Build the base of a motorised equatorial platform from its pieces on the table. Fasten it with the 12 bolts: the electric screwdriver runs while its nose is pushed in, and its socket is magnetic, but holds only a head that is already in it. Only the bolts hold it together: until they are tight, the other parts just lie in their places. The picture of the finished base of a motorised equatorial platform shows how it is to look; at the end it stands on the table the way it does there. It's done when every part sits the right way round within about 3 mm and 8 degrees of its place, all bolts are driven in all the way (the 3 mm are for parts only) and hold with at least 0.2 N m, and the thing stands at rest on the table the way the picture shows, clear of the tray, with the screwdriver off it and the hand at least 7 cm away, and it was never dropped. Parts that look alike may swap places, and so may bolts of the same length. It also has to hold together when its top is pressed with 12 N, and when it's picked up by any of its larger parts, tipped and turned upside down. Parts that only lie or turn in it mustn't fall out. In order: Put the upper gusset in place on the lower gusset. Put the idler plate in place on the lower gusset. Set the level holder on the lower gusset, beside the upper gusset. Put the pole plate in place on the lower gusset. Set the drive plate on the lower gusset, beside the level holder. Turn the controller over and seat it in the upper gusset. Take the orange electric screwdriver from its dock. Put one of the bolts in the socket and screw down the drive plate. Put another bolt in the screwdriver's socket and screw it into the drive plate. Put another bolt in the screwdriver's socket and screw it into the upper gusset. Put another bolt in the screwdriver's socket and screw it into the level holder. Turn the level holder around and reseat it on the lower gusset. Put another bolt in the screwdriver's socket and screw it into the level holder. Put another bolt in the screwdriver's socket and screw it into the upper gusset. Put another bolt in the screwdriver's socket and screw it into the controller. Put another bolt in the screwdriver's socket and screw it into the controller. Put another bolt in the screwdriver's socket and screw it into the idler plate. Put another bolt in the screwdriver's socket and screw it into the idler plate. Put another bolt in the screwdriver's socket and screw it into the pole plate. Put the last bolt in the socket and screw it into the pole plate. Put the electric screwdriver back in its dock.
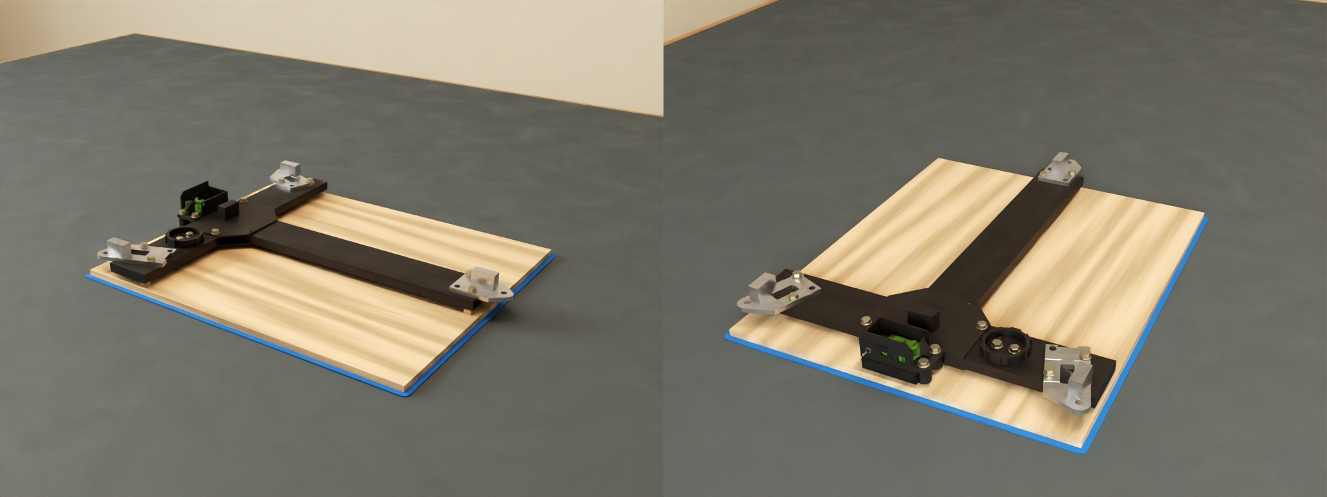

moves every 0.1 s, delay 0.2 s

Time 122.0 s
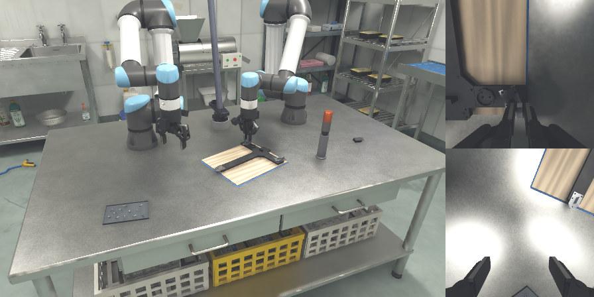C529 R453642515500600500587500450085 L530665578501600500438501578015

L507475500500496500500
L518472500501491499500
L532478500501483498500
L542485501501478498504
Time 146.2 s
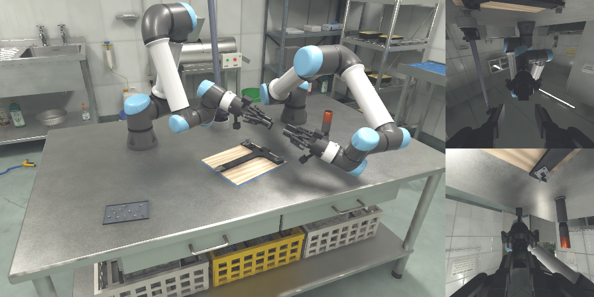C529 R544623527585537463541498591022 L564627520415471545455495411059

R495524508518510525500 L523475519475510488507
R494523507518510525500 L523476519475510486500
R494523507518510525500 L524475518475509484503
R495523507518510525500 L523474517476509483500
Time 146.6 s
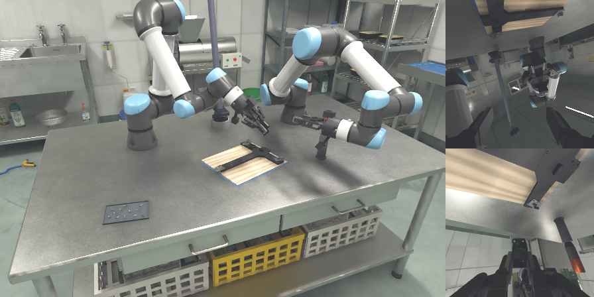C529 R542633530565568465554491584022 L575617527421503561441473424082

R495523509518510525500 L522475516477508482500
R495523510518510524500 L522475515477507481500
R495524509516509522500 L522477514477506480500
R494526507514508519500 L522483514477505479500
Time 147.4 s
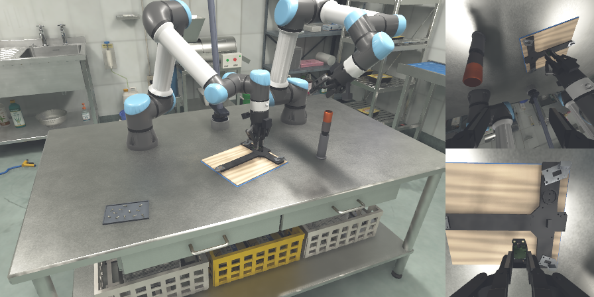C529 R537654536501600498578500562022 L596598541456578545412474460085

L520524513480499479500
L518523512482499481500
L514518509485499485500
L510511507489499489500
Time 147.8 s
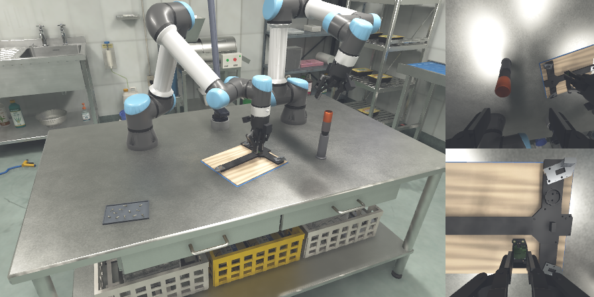C529 R537658536500600500579500562022 L605606546483597518407490465085

L506507505493500493500
L502503502497500496500
hold
hold
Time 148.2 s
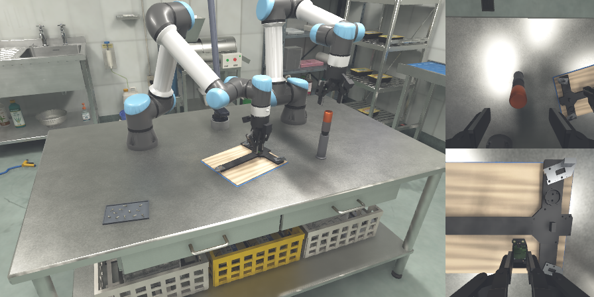C529 R537658536500600500579500562022 L610611549499600501406499465085

hold
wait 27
R500500501
R503501505
R506501511
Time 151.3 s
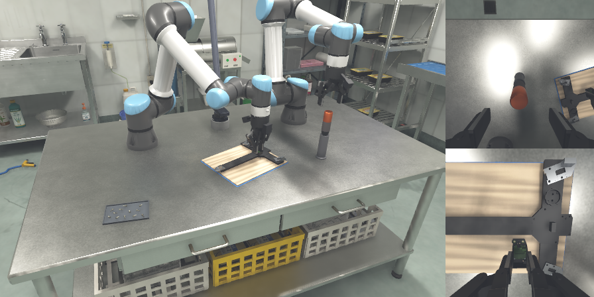C529 R537658536500600500579500562022 L610612549501600501406501465085

R510500518
R513500524
R515501528
R517501530
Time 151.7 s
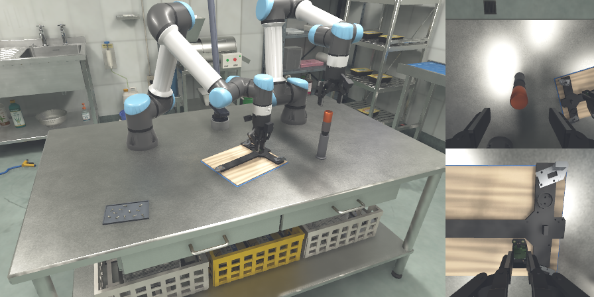C529 R540658541500600500579500562022 L610612549501600501406501465085

R516502529
R514504525
R509508516
R504512508
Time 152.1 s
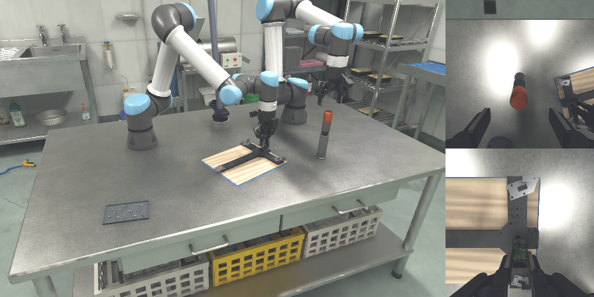C529 R546658552500600500579501562022 L610612549501600501406501465085

R501512503
R500511501
R500507500
R500504499
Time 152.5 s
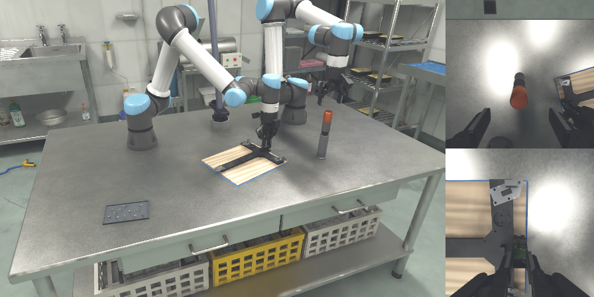C529 R550663558500600500579500562022 L610612549501600501406501465085

hold
R499501499
R500501499
hold
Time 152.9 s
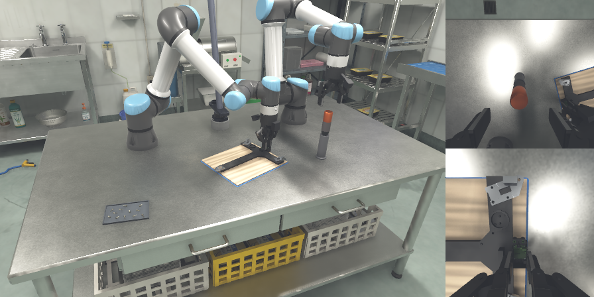C529 R550665558500600500579500562022 L610612549501600501406501465085

R501501500
R501501501
R500501501
R499502501
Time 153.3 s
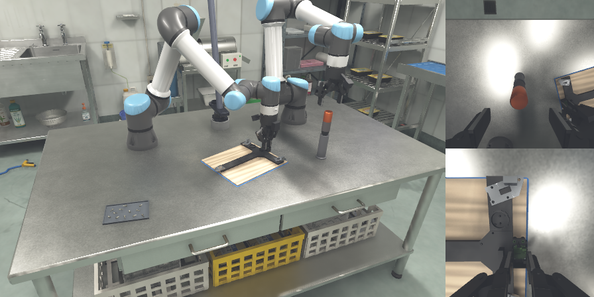C529 R550665558500600500579500562022 L610612549501600501406501465085

R499502500
R500503500
hold
hold
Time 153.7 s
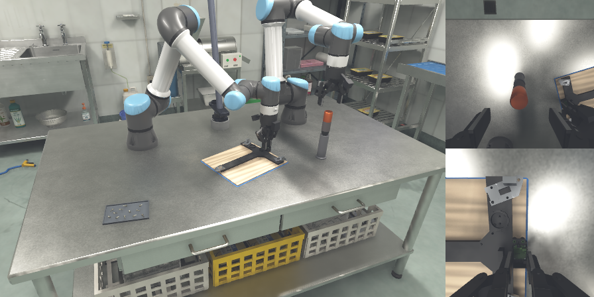C529 R550665558500600500579500562022 L610612549501600501406501465085

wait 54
R499503500500500500514
R499503500500500500505
hold
hold
hold
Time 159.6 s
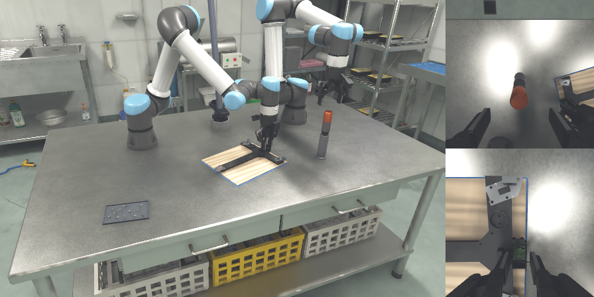C529 R550665558501600500579499562035 L610612549501600501406501465085

hold
R500501500
R500495500
R500487500
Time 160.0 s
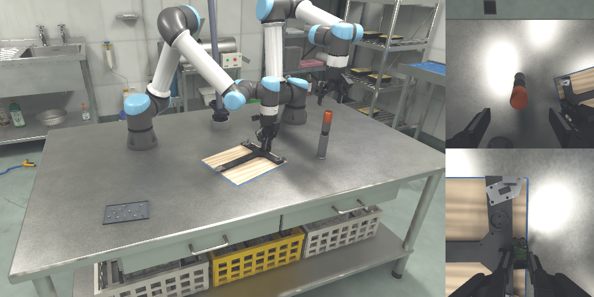C529 R550665558501600500579499562027 L610612549501600501406501465085

R497478497500501500500
R491475492500501500505
R479483481500502500500
R467495472500504500500
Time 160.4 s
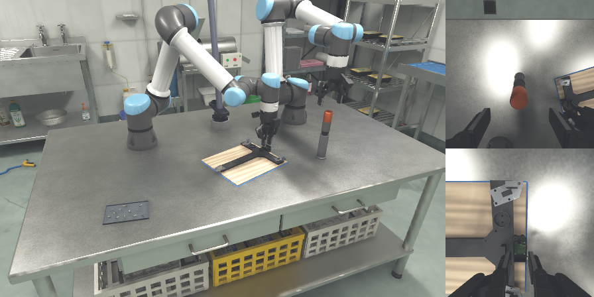C529 R549660558500600500579500561027 L610612549501600501406501465085

R463501469500505501503
R465501469500504501507
R465502469500504501500
R464504470500505501504
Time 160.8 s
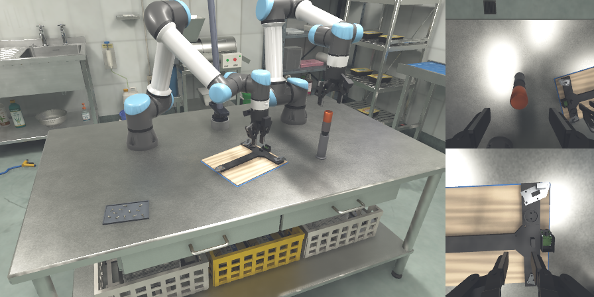C529 R537656547501600500582499557035 L610612549501600501406501465085

R464504470500505500500
R463503469500504500504
R463502469499504501500
R462501470499504501504
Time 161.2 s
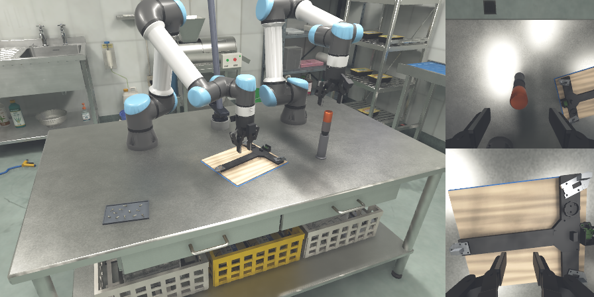C529 R520657534501600501586499551042 L610612549500600501406501465085

R462501470500504501500
R464502470500505501505
R465502468499505501500
R466501468499504501504
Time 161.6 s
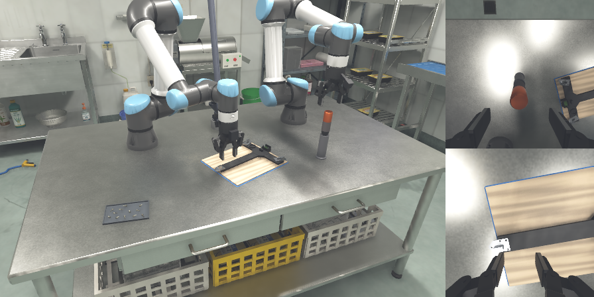C529 R504657520501600501589499546049 L610612549500600501406501465085

R466499469500504501500
R464498470500504501504
R464498470499504501500
R464499471499505501504
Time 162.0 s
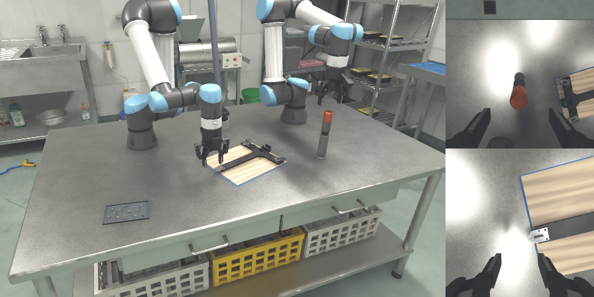C529 R490658508501600500591499540057 L610612549501600501406501465085

R464500471500505501500
R465501471500504501504
R464502470500504501500
R463501468499505501504
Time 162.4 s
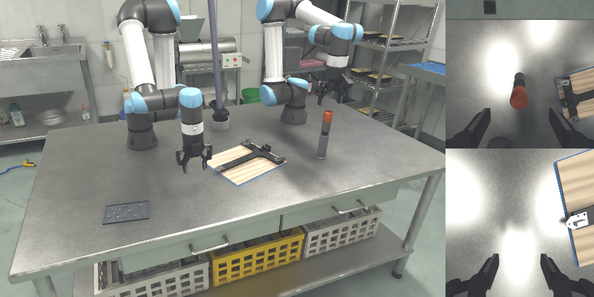C529 R472657494501600500594499533064 L610612549501600501406501465085

R463501467499505501500
R463501468500504501504
R463501469500504500500
R464499469499504500504
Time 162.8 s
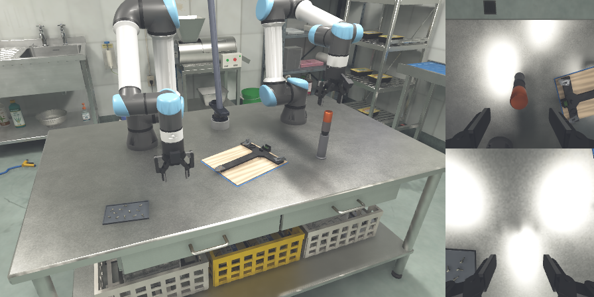C529 R456658480500600500596500526071 L610612549501600501406501465085

R465501470499504501500
R466503470500505501500
R467502471500504501500
R471501474499504501500
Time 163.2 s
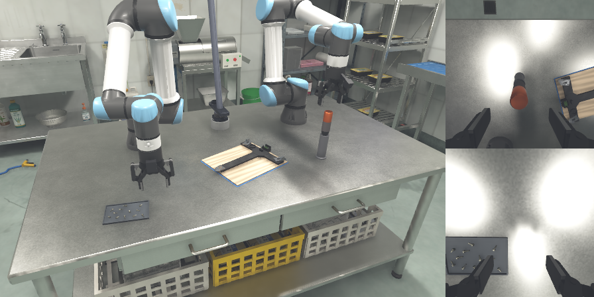C529 R440658466501600500598499521078 L610612549501600501406501465085

R475500478499503501500
R479500481500502500507
R481501483500502500500
R482501485499503501500
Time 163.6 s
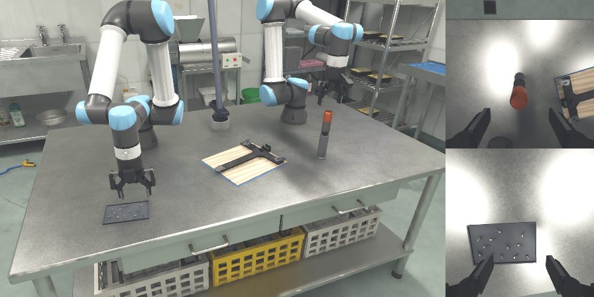C529 R426659455500600500599500515078 L610612549501600501406501465085

R488501491
hold
hold
R500500500500500500500
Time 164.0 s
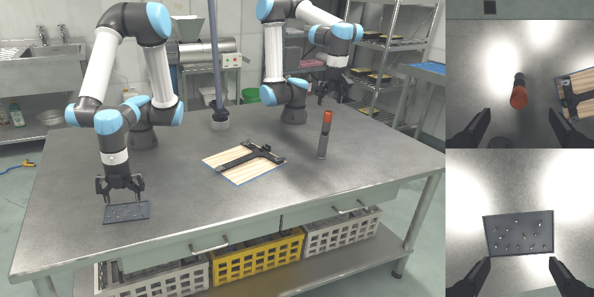C529 R419659449500600500599500511085 L610612549501600501406501465085

hold
hold
hold
hold
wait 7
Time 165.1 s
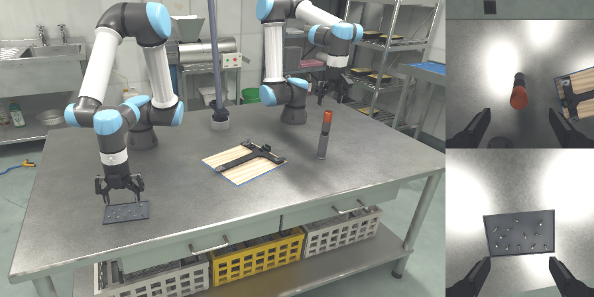C529 R419659449500600500599500511085 L610612549501600501406501465085

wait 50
R500499500500500500490
R501500501500503500500
R501500501500508500469
R501501502501514500500
R500501503501519501474
R500501503501524501500
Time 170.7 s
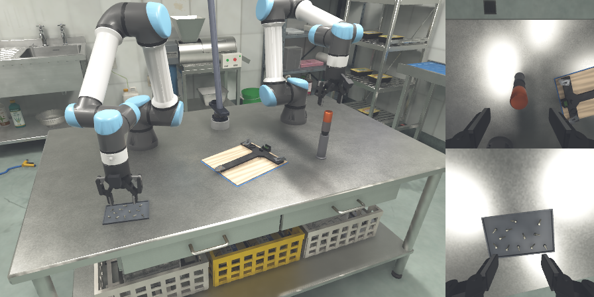C529 R419659449500600500600500506051 L610612549501600501406501465085

R500501503501528501500
R500502503501530501500
R500502503501530501485
R500501503501530501500
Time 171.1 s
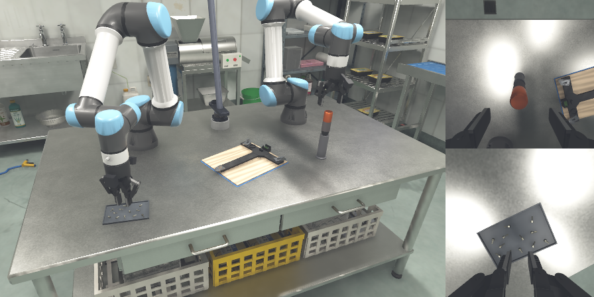C529 R419660451499600502596502470027 L610612549501600501406501465085

R501501503501530502500
R501502502501530502500
R500502502501529502500
R500502502501530502500
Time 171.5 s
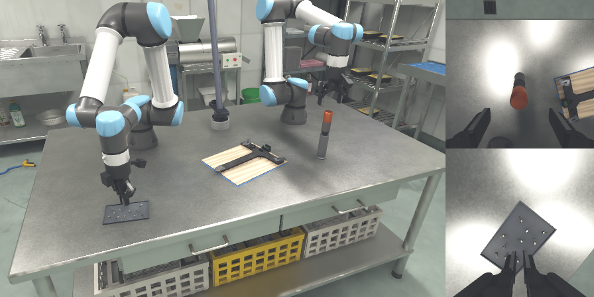C529 R420660452498600504572504430012 L610612549501600501406501465085

R501502503501530502500
R501502503500530503500
R500502503500530503500
R501502503500530503500
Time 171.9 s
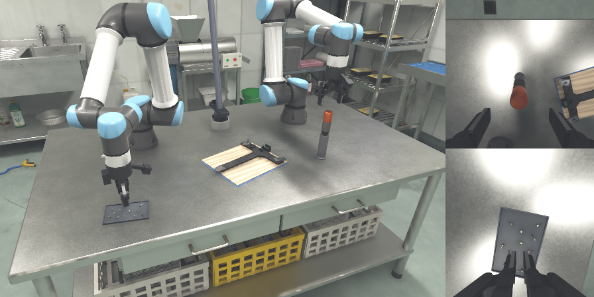C529 R420661453497600506539507408011 L610612549501600501406501465085

R501502502500530503500
R501502502500529503500
R501502503500530503500
R501501503500530503500
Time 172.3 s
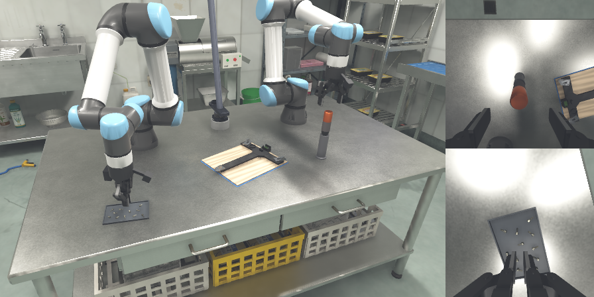C529 R421662454496600508487507401012 L610612549501600501406501465085

R501502503500529503500
R500502503500529504500
R499502503500529504500
R500501502500527503500
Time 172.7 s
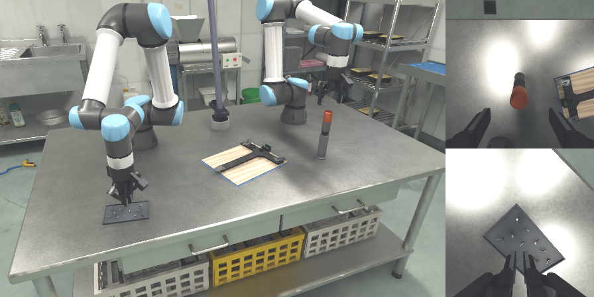C529 R421663455495599510444506417011 L610612549501600501406501465085

R500501501500523503500
R500500501500517503500
R500500501500511502500
R500500500500505501500
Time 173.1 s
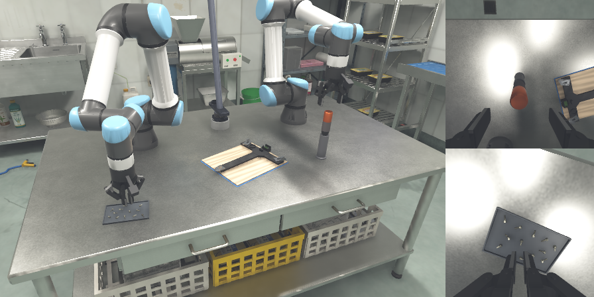C529 R421664456494599512416502446012 L610612549501600501406501465085

R500500500500502500500
hold
hold
hold
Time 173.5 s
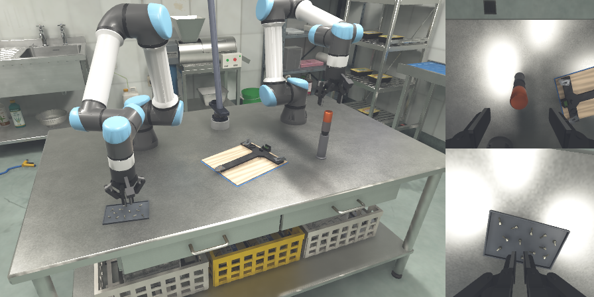C529 R421664456494599513411500455011 L610612549501600501406501465085

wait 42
R500501500 L500502500500500500488
R500506500 L500509500
R500510500 L501517500500500500484
R500511500 L501523500
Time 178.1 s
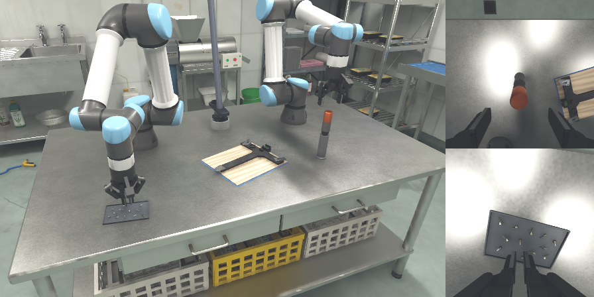C529 R421664456494599513410500456011 L610612549501600501406501465073

R500510499 L501525500
R500510500 L500523500500500500496
R500508500 L500519500500500500492
L500515500
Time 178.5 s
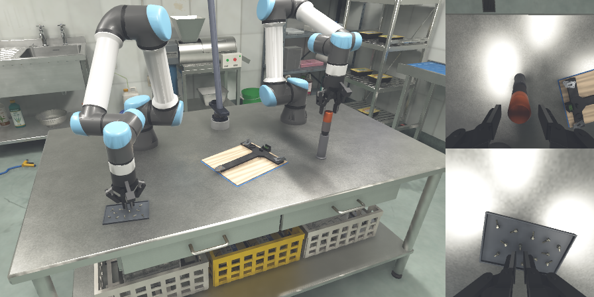C529 R421668456494599513410500456012 L611621549500600501406501465058

R500501500500500500497 L500513500
L500507500
L500502500499500500460
L500500500500500500460
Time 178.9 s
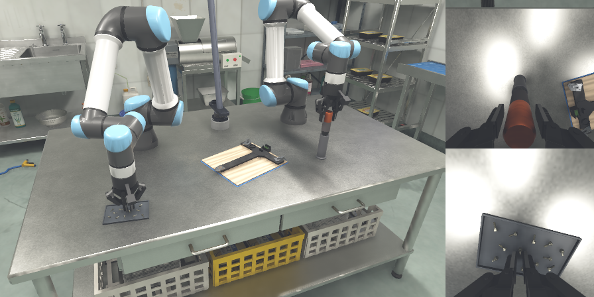C529 R421670456494599513410500456006 L611629549500600501406501465050

L500501500500500500465
hold
R500500500500500500495
R500500500500500500493
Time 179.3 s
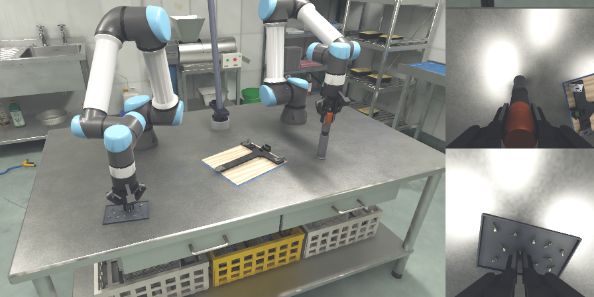C529 R421670456494599513410500456007 L611629549500600501406501465035

hold
hold
hold
hold
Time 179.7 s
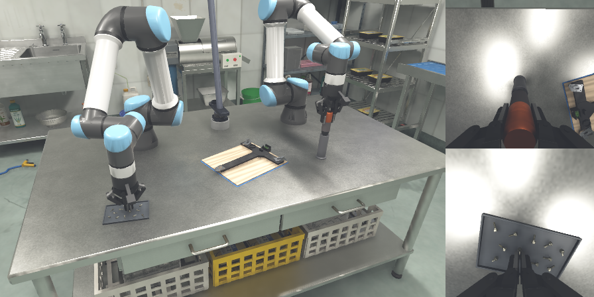C529 R421670456494599513410500456002 L611629549500600500406501465035

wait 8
R500498501 L500499500
R500491501 L500493501
R500485502500499499500 L500485501
R504482504502495498500 L500475501
R508483507504491496500 L500467500
R511489509505487495500 L500464500
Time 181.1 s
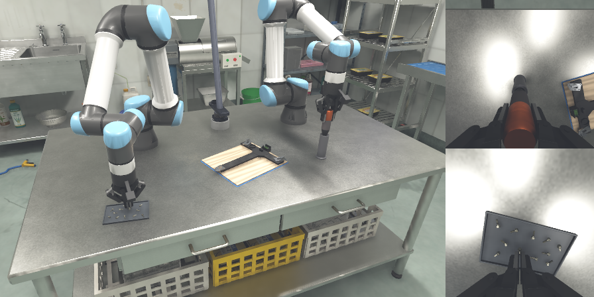C529 R421667456494599512411501455002 L611626550500600500406500465035

R513495511506485493500 L500463501
R514498512507485493500 L501463501
R513497512507485493500 L499464500
R513497512507485493500 L490468499
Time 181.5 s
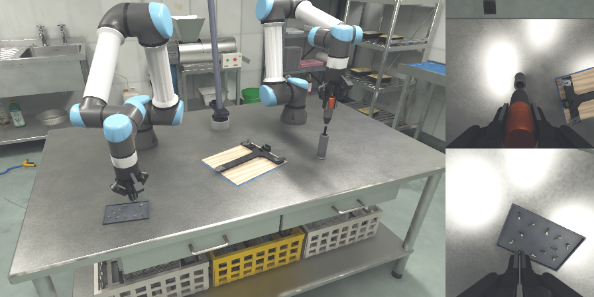C529 R426662460499598519421511440002 L611611550501600500406501465035

R513497512506484493500 L480475499
R512498512506484493500 L469489500
R513497513506485492500 L459501501
R513497513506486492500 L454506502
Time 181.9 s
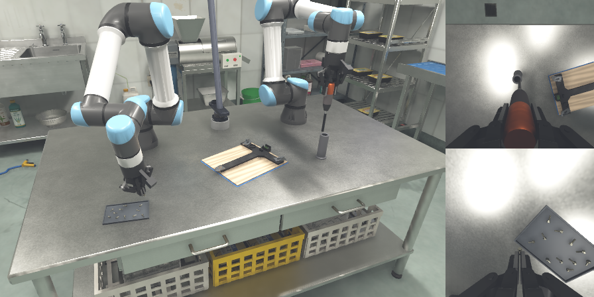C529 R432660466503596528439524424002 L606598550501600500406501465035

R512497513506485492500 L452506502
R513497514507485491500 L453505501
R513497514506486491500 L453505500
R513498513506486491500 L454505500
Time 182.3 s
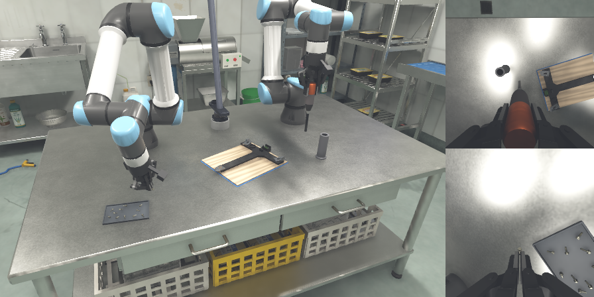C529 R437659472507592538462537415002 L587600550501600501406502465035

R513498513506486490500 L454505500
R514497514506486490500 L454505501
R514496514506486490500 L453505501
R515496514506486489500 L453507502
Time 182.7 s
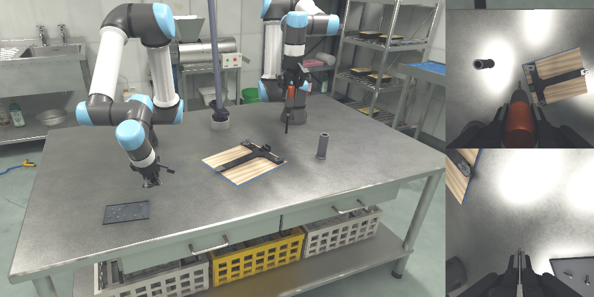C529 R443658478510587548487549413002 L566602551502600501406502465035

R514497513505487489500 L454508503
R513496513505487489500 L453508503
R513496514506487489500 L453508502
R513497514506487489500 L454508502
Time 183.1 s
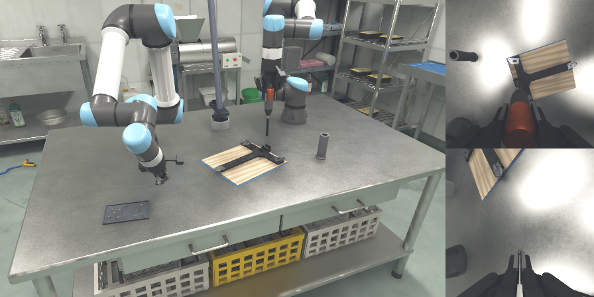C529 R449656484512582557514555418002 L545605552502600500406502465035

R513497513506488488500 L455509502
R514497513506488488500 L456508502
R514498514505489488500 L459507502
R514498515505489487500 L465506501
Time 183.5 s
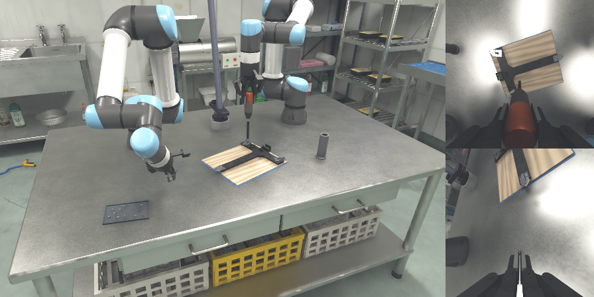C529 R455655490513574566540557428002 L525610553502600500406502465035

R515497514506489486500 L472505501
R515497514506489486500 L476502500
R515498515505490486500 L480501500
R515499515505491486500 L488500499
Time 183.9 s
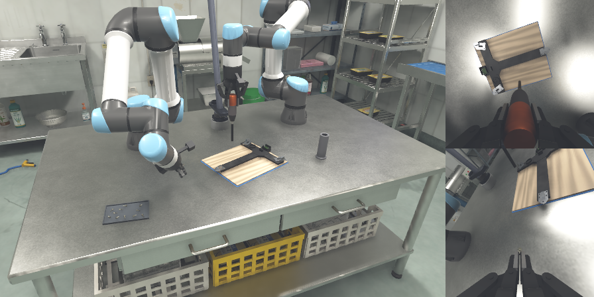C529 R462653497515566574562552441002 L509613554502600500406502465035

R514500515505491485500
R515499515505492485500
R516499515506492485500
R516499514506492485500
